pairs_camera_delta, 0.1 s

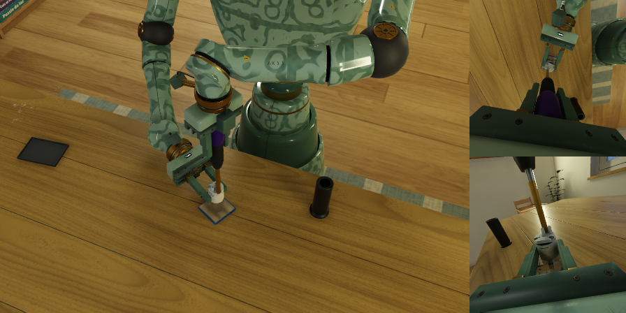R -47 84 1142, 62 67 -40, -78 49 -40, 35. L -39 -23 992, 0 65 76, 74 -51 44, 35. Base. Camera 989, -1 -65 -76

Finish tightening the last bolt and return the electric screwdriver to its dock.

R: position x=-2 y=+1 z=-1 rotation rx=+0.0 ry=+0.1 rz=+0.2 grip=-2 | L: position x=+0 y=+4 z=+5 rotation rx=+0.8 ry=+0.0 rz=+0.0 grip=-10
